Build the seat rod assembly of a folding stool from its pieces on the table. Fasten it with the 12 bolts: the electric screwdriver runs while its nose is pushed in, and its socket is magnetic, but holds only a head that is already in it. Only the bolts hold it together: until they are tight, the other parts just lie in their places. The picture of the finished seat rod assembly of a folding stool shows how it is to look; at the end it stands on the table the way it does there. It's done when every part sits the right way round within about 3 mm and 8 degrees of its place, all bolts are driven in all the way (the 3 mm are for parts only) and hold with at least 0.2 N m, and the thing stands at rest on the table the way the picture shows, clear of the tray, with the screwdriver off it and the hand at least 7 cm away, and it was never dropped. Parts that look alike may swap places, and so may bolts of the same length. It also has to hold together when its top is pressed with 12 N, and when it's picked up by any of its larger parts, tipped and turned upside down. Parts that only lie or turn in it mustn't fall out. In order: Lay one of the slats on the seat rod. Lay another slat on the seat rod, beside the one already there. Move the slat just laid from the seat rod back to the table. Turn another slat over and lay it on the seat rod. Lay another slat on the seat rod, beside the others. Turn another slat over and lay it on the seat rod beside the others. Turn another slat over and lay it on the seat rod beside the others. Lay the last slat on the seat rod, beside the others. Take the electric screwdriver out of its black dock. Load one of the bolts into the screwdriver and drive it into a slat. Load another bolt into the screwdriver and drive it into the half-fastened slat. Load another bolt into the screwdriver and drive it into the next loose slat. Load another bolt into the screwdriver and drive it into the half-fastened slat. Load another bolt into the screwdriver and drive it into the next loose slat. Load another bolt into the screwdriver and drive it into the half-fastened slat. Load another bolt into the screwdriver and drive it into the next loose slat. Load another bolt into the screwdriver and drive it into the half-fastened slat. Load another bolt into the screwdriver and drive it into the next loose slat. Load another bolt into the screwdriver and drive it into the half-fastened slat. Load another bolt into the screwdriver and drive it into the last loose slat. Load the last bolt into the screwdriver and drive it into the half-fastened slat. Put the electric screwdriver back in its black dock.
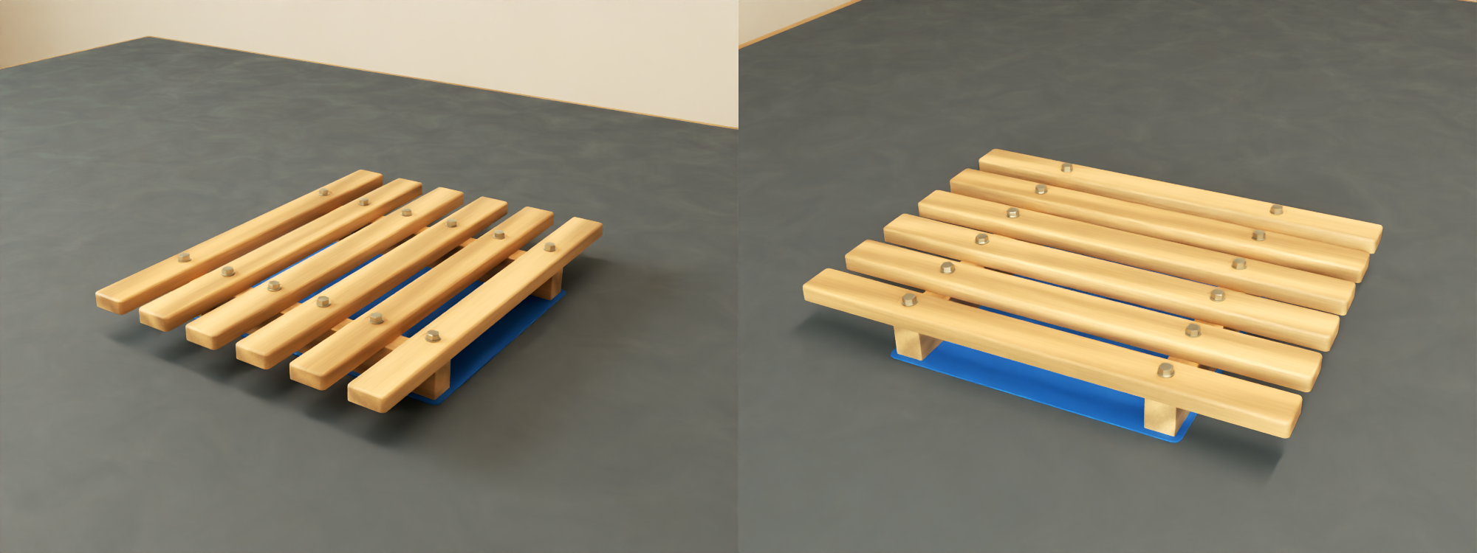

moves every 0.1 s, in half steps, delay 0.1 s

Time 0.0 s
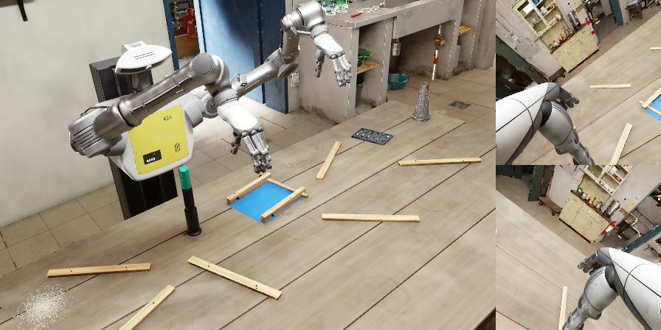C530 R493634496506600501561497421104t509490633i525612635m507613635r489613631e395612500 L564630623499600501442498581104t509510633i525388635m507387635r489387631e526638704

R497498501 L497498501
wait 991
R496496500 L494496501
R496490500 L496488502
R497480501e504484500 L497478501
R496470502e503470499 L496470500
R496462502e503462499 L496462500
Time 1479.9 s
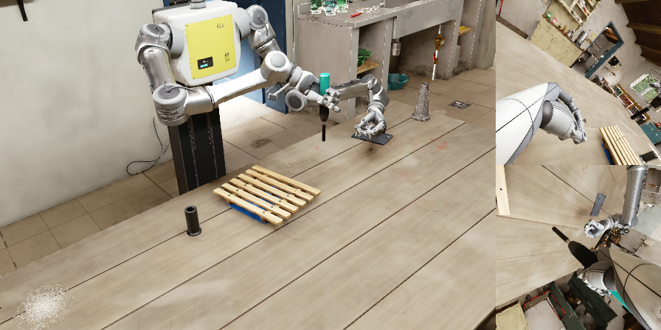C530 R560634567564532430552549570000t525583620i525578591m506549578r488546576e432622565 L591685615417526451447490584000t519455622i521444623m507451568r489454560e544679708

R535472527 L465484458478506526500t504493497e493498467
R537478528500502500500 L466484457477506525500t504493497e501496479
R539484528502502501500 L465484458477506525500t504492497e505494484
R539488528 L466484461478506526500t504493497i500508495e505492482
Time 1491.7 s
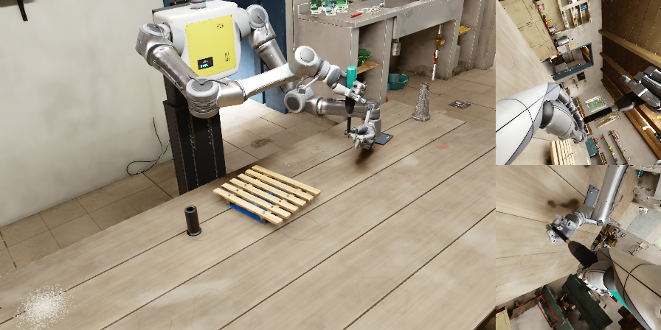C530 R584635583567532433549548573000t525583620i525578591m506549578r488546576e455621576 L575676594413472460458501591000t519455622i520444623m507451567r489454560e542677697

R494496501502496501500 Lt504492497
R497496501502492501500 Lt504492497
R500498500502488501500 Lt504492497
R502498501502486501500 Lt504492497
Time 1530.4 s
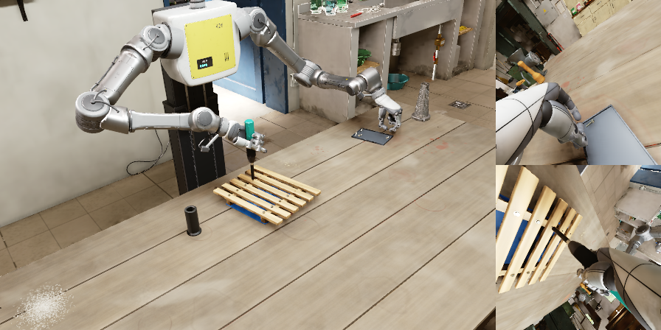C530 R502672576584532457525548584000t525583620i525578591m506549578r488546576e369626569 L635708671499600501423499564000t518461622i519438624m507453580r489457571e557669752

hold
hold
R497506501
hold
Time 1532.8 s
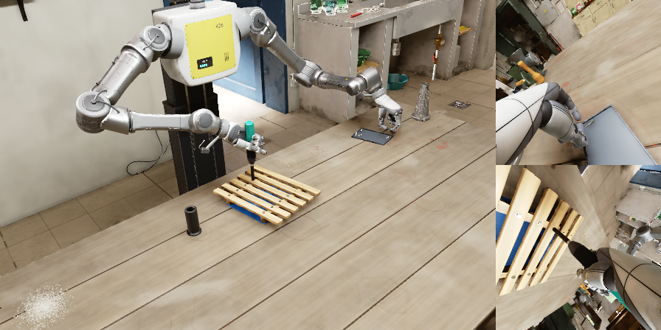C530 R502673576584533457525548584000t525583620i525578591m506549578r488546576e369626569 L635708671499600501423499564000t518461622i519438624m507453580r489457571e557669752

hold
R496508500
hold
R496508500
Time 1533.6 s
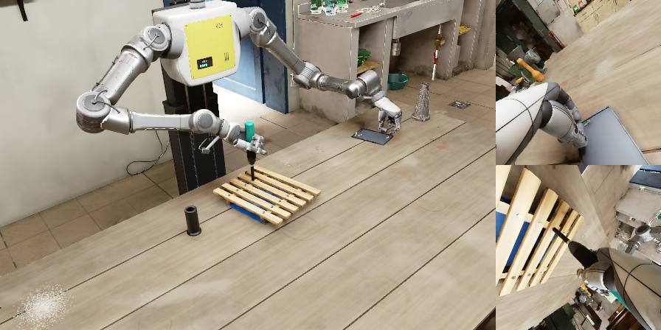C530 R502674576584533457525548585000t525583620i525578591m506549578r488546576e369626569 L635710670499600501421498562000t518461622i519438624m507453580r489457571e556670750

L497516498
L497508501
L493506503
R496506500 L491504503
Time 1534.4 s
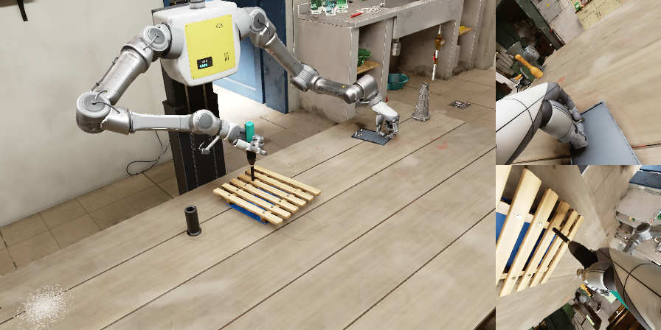C530 R502674576584533457524547585000t525583620i525578591m506549578r487546576e369626569 L632715670499600501420498560000t518461622i519438624m507453580r489457571e553673749

L495502504
L496504502
hold
hold
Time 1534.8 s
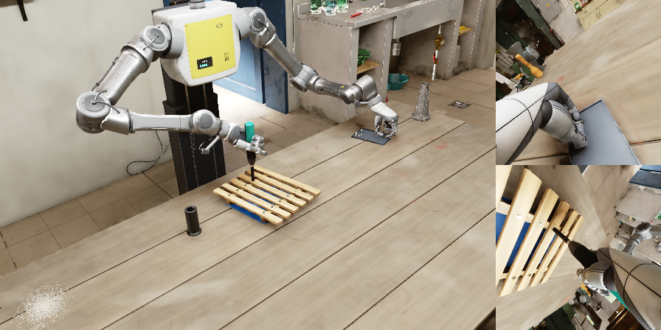C530 R502674576584533457525548585000t525583620i525578591m506549578r488546576e369626569 L632716670499600501420498560000t518461622i519438623m507453580r489457571e552673750

hold
Lt500498499i500502499m500500499r500500499
Lt500494498i501506498m500500497r500500497
Lt501491497i502509496m500500496
Lt500492498r500500497
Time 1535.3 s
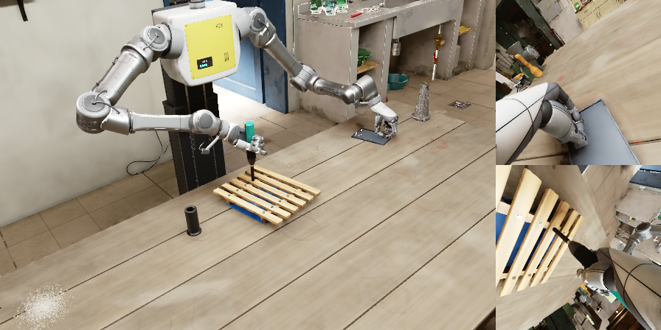C530 R502674576584533457525547584000t525583620i525578591m506549578r488546576e369626569 L632716670499600501420498560000t518459621i519440622m507453579r489456570e552673750

Lt500494499i501506498m500500497r500500497
R497504501 Lt500494498m500500497r500500497
R497498501 Lt500493498i501507497m500500497r500500497
R496494502498498499500 L500500500t500493498m500500497r500499497
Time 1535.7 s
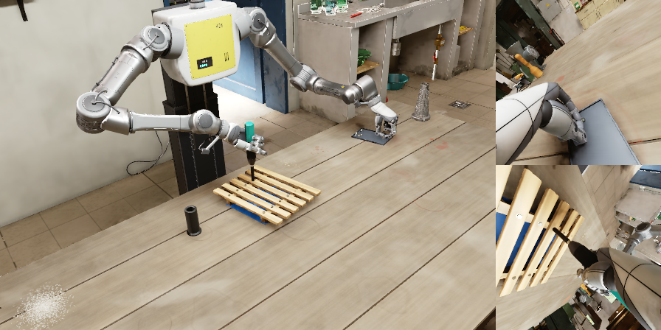C530 R502674576584533457525548584000t525583620i525578591m506549578r488546576e369626569 L631716670499600501420498560000t519456621i520442622m507453574r489456566e552673750

R496494502498494499500 Lt500493498i501507497m500500497r500499497
R496494502 Lt500495499i500505498m500500497r500499497
R497494501 Lt500498499i500503499m500499498r500499499
R499492502500498500500 L499498502m500499500r500499501
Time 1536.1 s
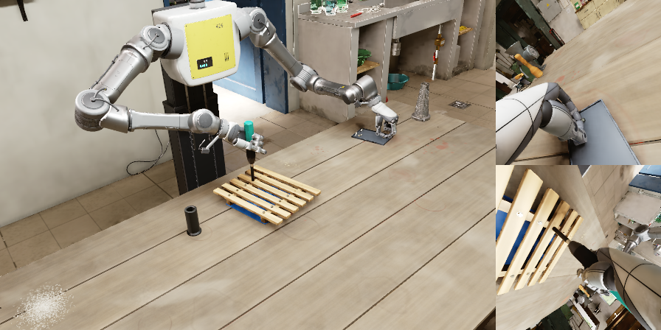C530 R502673576585532459523548585000t525583620i525578591m506549578r488546576e369624568 L632716670499600501420498560000t519456621i520443623m507453571r489455562e552673750

R500490504 L498494503m500500502r500500502
R498490506 L498486503t500496499r500500502
R495492504 L499480502t500495499i501504498
R494494501 L499474502t500494498i501505498
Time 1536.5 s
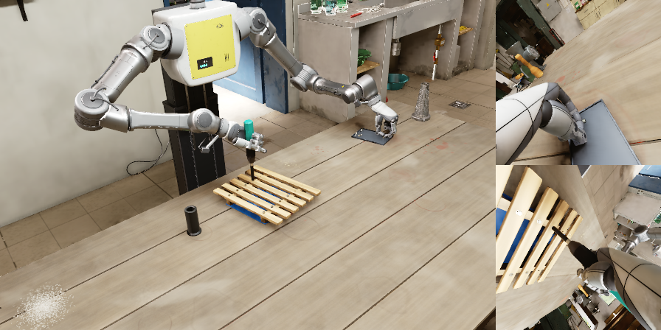C530 R502672577586532459522548585000t525583620i525578591m506549578r488546576e369623568 L632715671498600501420498560000t519456621i520443623m507453571r489455564e553673750

R497492501 L499468502t500493497i501506497m500499499r500500499
R499492502 L500470500t501493497i501507497m500499498r500500498
R501494503 L500482500t501492496i502508496r500499498
Lt501491496m500500498r500499498
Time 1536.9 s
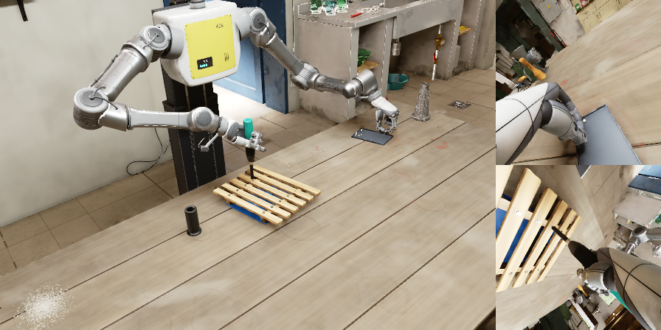C530 R502671577586532460522548585000t525583620i525578591m506549578r488546576e369622568 L632709670499600501420498560000t519456622i520443623m507452571r489455563e554671751

Lt501491496i501508496m500500498r500499498
Lt501491497
Lt501491497
Lt501491496
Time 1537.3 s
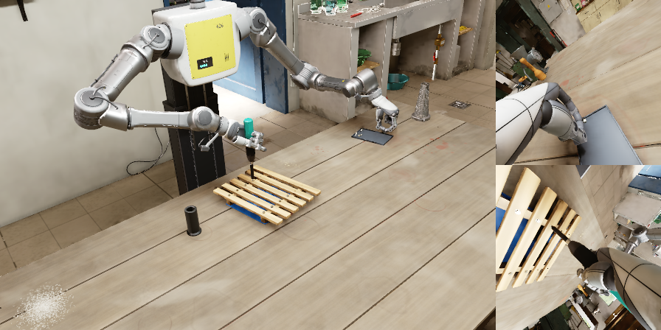C530 R502671577586532460522548585000t525583620i525578591m506549578r488546576e369622568 L632708670499600501420498560000t519456622i520443623m507452568r489454561e554671751

Lt501491496
Lt501491496m500499499
Lt501491496
Lt501491496
Lt501491496
Lt501491496
Lt501491496
Lt501491496
Lt501491496
Lt501491496
Lt501491496
Lt501491496
Lt501491496
Lt501491496
Lt501491496
Lt501491496
Lt501491496
Lt501491496
Lt501491496
Lt501491496
Lt501491496
Lt501491496
Lt501491496
Lt501491496
Lt501491496
Lt501491496
Lt501491496
Lt501491496
Lt501491496
Lt501491496
Lt501491496
Lt501491496
Lt501491496
Lt501491496
Lt501491496
Lt501491496
Lt501491496
Lt501491496
Lt501491496
Lt501491496
Lt501491496
Lt501491496
Lt501491496
Lt501491496
Lt501491496
Lt501491496
Lt501491496
Lt501491496
Lt501491496
Lt501491496
Lt501491496
Lt501491496
Lt501491496
Lt501491496
Lt501491496
Lt501491496
Lt501491496
Lt501491495
Lt500491495
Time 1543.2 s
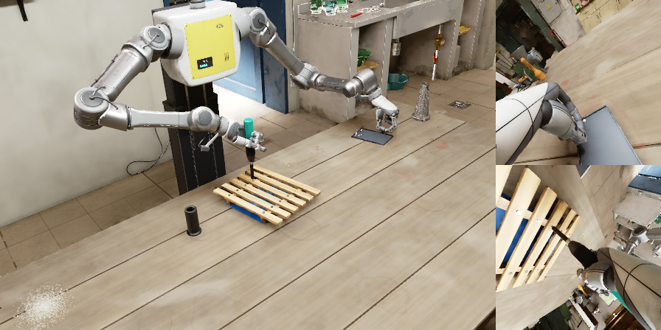C530 R502671577586532460522548585000t525583620i525578591m506549578r488546576e369622568 L632709670499600501420498560000t519456622i520443623m507451567r489454561e554671751

Lt500491495
Lt500491496
Lt500491496
Lt500491495
Lt500491495
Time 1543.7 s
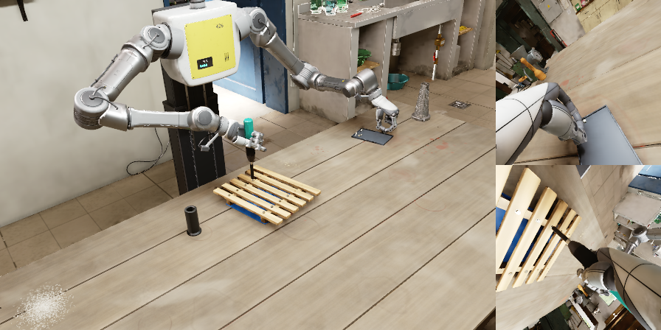C530 R502671577586532460522548585000t525583620i525578591m506549578r488546576e369622568 L632709670499600501420498560000t519456622i520443623m507451567r489454561e554671751

Lt500490495
Lt500490496
Lt500490496
Lt500490496
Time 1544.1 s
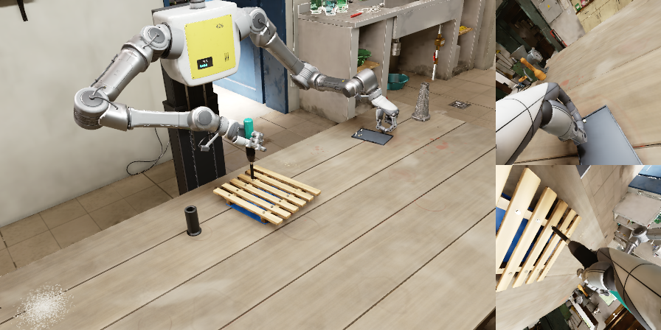C530 R502671577586532460522548585000t525583620i525578591m506549578r488546576e369622568 L632709670499600501420498560000t519456622i520443623m507451567r489454561e554671751

Lt500490495
Lt500491495
Lt500491495
Lt500490495
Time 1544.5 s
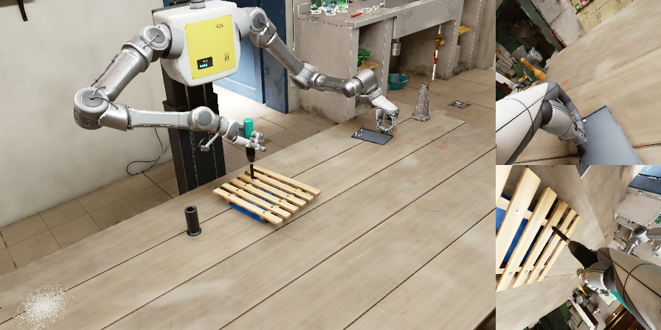C530 R502671577586532460522548585000t525583620i525578591m506549578r488546576e369622568 L632709670499600501420498560000t519456622i520443623m507451567r489454561e554671751

Lt500490496
Lt500490496
Lt500490496
Lt500490495
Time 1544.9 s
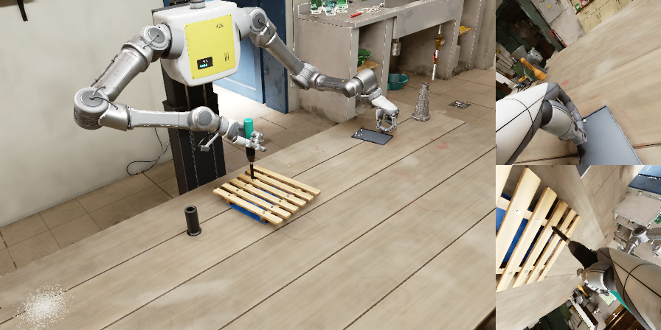C530 R502671577586532460522548585000t525583620i525578591m506549578r488546576e369622568 L632709670499600501420498560000t519456622i520443623m507451567r489454561e554671751

Lt500490495
Lt500490495
Lt500490495
Lt500490495
Lt500490495
Lt500490495
Lt500490495
Lt500490495i501507496
Lt500490495
Lt500490495
R497496501 L497496501t500490496
R499490502 L497482501t500490496
R499484502 L497466498497500501500t500491496
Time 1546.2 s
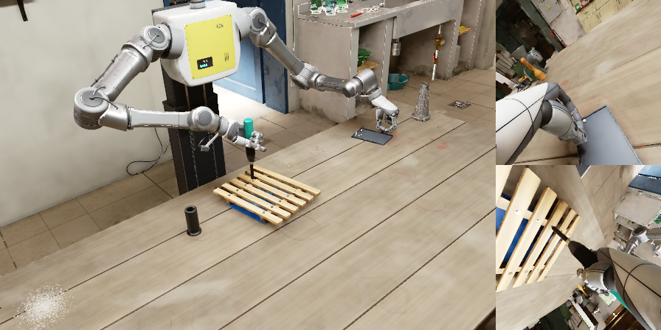C530 R502671576586532459522548585000t525583620i525578591m506549578r488546576e369622568 L632708670499600501420498560000t519456622i520443623m507451567r489454561e554671751

R499476502 L486460484492502509500t500491495
R501468503 L475464472485504519500t500491495
R514462504502504501500 L470468462480506523500t500491495
R526462505502506501500e525514495 L468474458478506526500t500490496
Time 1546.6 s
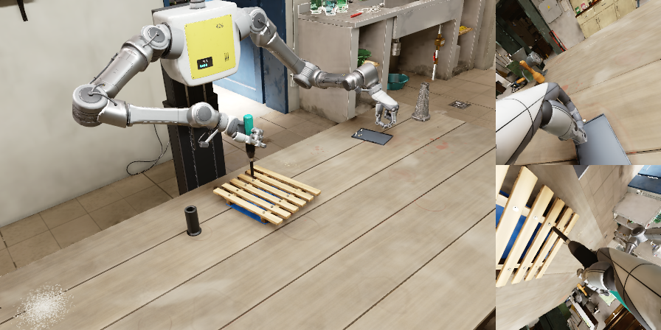C530 R502667576586532459522548585000t525583620i525578591m506549578r488546576e369618567 L630702668494600497420497560000t519456622i520443623m507451567r489454561e556670750

R539464506500508500500e538526493 L468478458477506528500t500490496
R547466509500510500500 L468478458477508528500t500490496
R550466508502510501500 L469480459475506527500t500491496
R550466508502510501500 L469480456475506527500t500491495
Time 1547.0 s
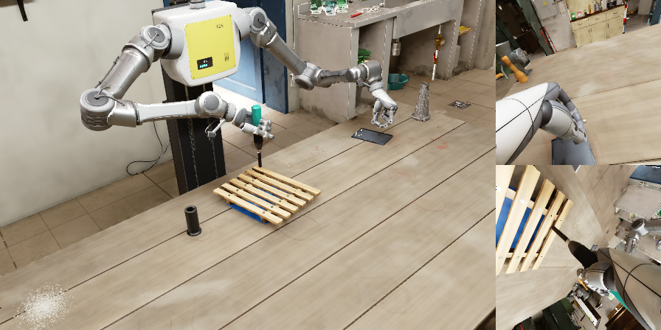C530 R509660577584532455526548584000t525583620i525578591m506549578r488546576e376623566 L622698658474595482424492565000t519456622i520443623m507451567r489454561e558670746

R550468508500510500500 L469480456477506528500t500491496
R550468508500510500500 L469482456477506528500t500491496
R548466507500510500500 L469482456477506525500t500491496
R548466507500510500500 L467482455477506525500t500491496
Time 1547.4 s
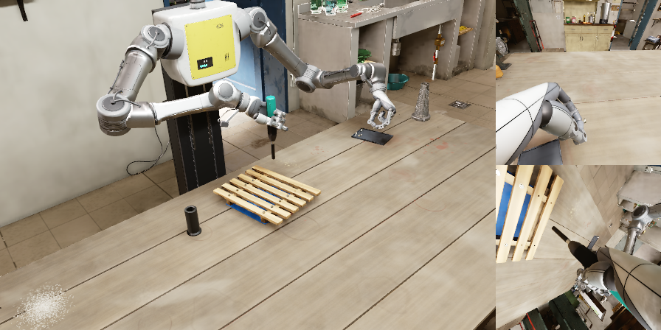C530 R520653578580532449532548581000t525583620i525578591m506549578r488546576e389627564 L614694647455583468430489570000t519456622i520443623m507451567r489454561e558671741

R548466507502510501500 L467482455477506528500t500491496
R550466508502510501500 L467482455477506528500t500491496
R549468505502510501500 L469482456478506526500t500491496
R548466507500510500500 L467482455477506525500t500491496
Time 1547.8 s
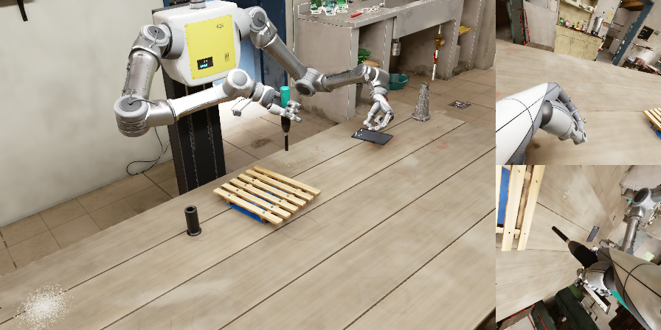C530 R532646579576532443538548579000t525583620i525578591m506549578r488546576e403628563 L607691636437566458436487576000t519456622i520443623m507451567r489454561e556673734

R546466506500510500500 L464484456477506525500t500491496
R548468507502510501500 L464486456478506526500t500491496
R548466507502510501500 L464484456477506528500t500491496
R548466507500510500500 L463486455477506528500t500491496
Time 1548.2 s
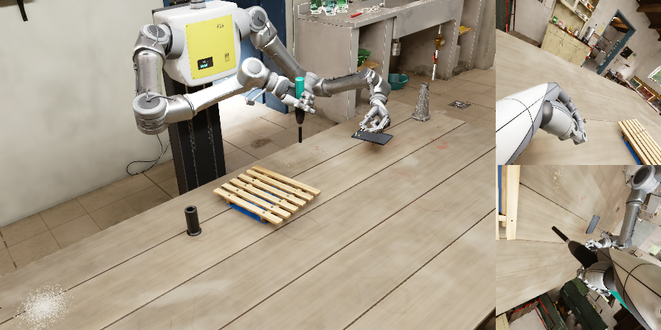C530 R544639579571532437545548575000t525583620i525578591m506549578r488546576e418627564 L598687624423541451443489581000t519456622i520443623m507451567r489454561e554675726

R548466507500510500500 L461486453478506526500t500491496
R546468506502510501500 L461484453477506525500t500491496
R546470506502510501500 L461484453478506526500t500491496
R548472507500508500500 L461484453478506526500t500491496
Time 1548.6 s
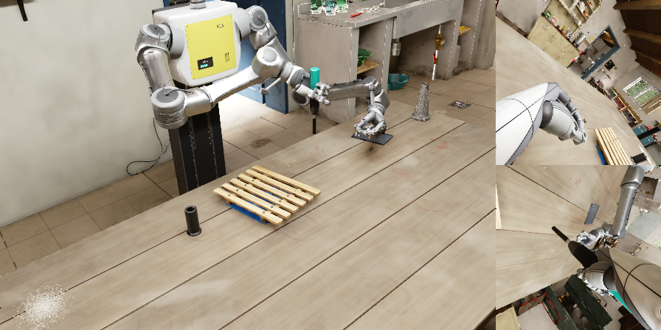C530 R556633580566532432551548571000t525583620i525578591m506549578r488546576e432623566 L589683613415516450449492586000t519456622i520443623m507451567r489454561e550677717

R551478506500506500500 L461486453478506526500t500491496
R553486506502504501500 L462486452478506526500t500491496i501507497
R552490505 L463484455479506525500t500491496
R549494505501502498500 L465484458480504523500t500491496
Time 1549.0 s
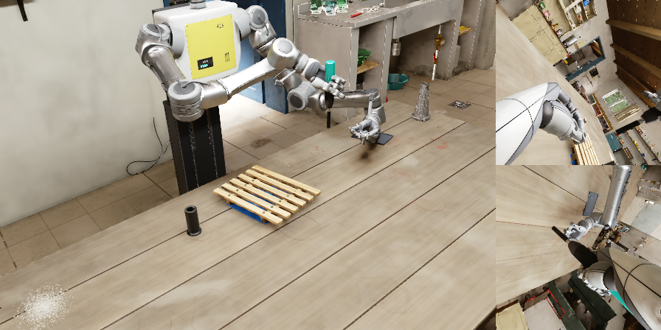C530 R566629581562532428554549569000t525583620i525578591m506549578r488546576e445620570 L582680603412493454454496589000t519456622i520443623m507451567r489454561e545678706

R544498505 L471486467484502518500t500491495
R543502504 L481490478490502512500t500490495
R537502502 L488492490t500490495e508492488
R529504502 L494496498t500490495
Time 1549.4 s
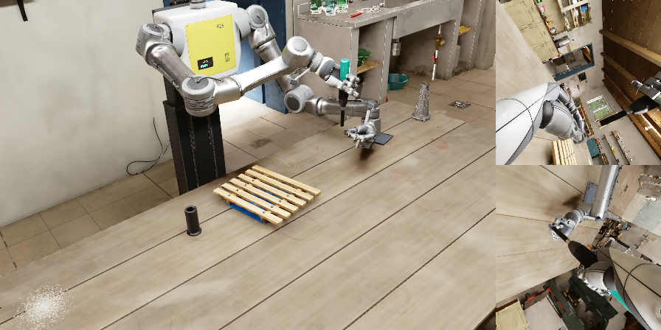C530 R579629581561532427555548568000t525583620i525578591m506549578r488546576e454619574 L575676594413472459457501590000t519456622i520443623m507451567r489454561e542677698

R515506503 Lt500490495
R502508501 L497498501500500500500t500490495
R494506501 Lt500490495
Lt500490495
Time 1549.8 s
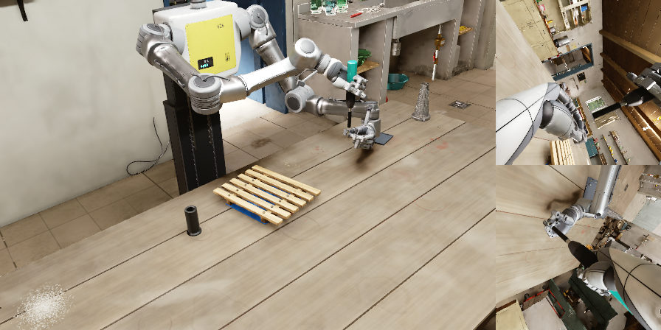C530 R583631581561532428555548568000t525583620i525578591m506549578r488546576e457619577 L575676594413472459457501590000t519456622i520443623m507451567r489454561e542677698

Lt500490495
Lt500490495
Lt500490495
Lt500490495
Lt500490495
Lt500490495
Lt500490495
Lt500490495
Lt500490495
Lt500490495
Lt500490495
Lt500490495
Lt500490495
Lt500490495
Lt500490495
Lt500490495
Lt500490495
Lt500490495
Lt500490495
Lt500490495
Lt500490495
Lt500490495
Lt500490495
Lt500490495
Lt500490495
Lt500490495
Lt500490495
Lt500490495
Lt500490495
Lt500490495
Lt500490495
Lt500490495
Lt500490495
Lt500490495
Lt500490495
Lt500490495
Lt500490495
Lt500490495
Lt500490495
Lt500490495
Lt500490495
Lt500490495
Lt500490495
Lt500490495
Lt500490495
Lt500490495
Lt500490495
Lt500490495
Lt500490495
Lt500490495
Lt500490495
Lt500490495
Lt500490495
Lt500490495
Lt500490495
Lt500490495
Lt500490495
Lt500490495
Lt500490495
Lt500490495
Lt500490495
Lt500490495
Lt500490495
Lt499490495
Lt499490495
Lt499490495
Lt499490495
Lt499490495
Lt499490495
Lt499490495
Lt499490495
Lt499490495
Lt499490495
Lt499490495
Lt499490495
Lt499490495
Lt499490495
Lt499490495
Lt499490495
Lt499490495
R496498500502502501500 Lt499490495
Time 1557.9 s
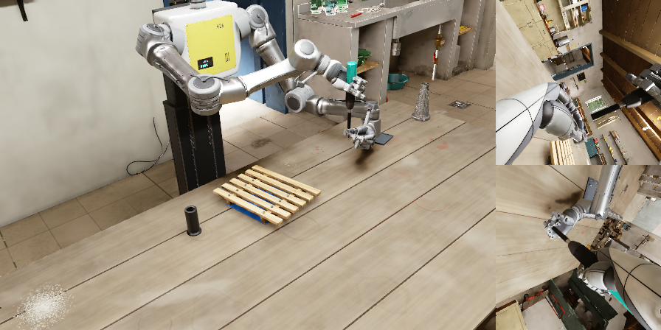C530 R583631581561532428555548568000t525583620i525578591m506549578r488546576e457620577 L575676594413472459457501590000t519456622i520443623m507451567r489454561e542677698

R489502498502508501500 Lt499490495
R487504499501512498500 Lt499490495
R487506499501514498500 Lt499490495
R488506497500514500500 L496496502t499490495
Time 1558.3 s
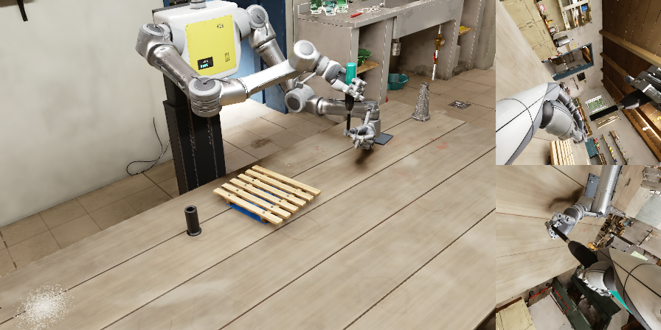C530 R582633581557531424560548564000t525583620i525578591m506549578r488546576e457621577 L575676594413472459457501590000t519456622i520443623m507451567r489454561e542677698

R489504498500514500500 Lt499490495
R491504499503512499500 Lt499490495
R493504500502508501500 Lt499490495
R496502500 Lt499490495
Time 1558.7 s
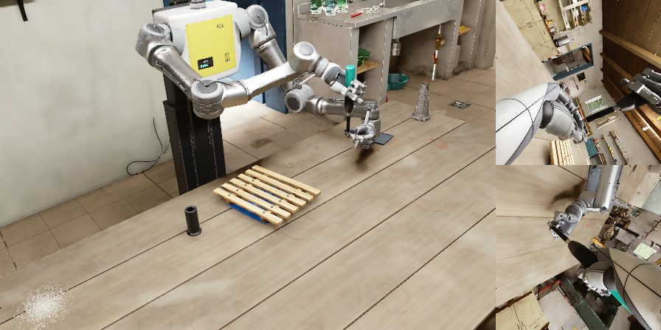C530 R580634580550532419565548559000t525583620i525578591m506549578r488546576e458624579 L575676594413472459457501590000t519456622i520443623m507451567r489454561e542677698

R499500502 Lt499490495
R501500503i500497497 Lt499490495
R501498506 Lt499490495
Lt499490495
